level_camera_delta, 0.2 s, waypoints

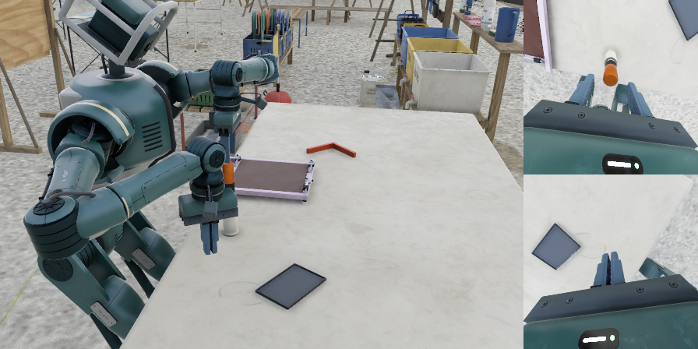R -103 585 937, 1 100 0, -93 1 -37, 3. L -82 504 1260, 1 100 0, -15 0 -99, 58. Base. Camera 738, 0 41 91, 100 -1 0

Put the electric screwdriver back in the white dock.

R500501500500500500503 L500498500501499501500 B500500500
